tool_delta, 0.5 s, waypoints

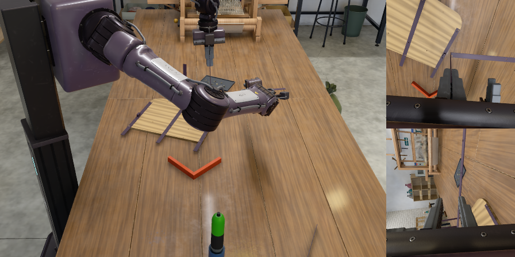R 197 711 1274, -13 30 94, 17 94 -28, 25. L 61 636 1344, 6 99 -13, 100 -5 6, 1. Base. Camera 1655, 0 57 82, 100 0 0

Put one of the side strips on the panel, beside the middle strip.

R522479455474510490500 L535490515504505578499
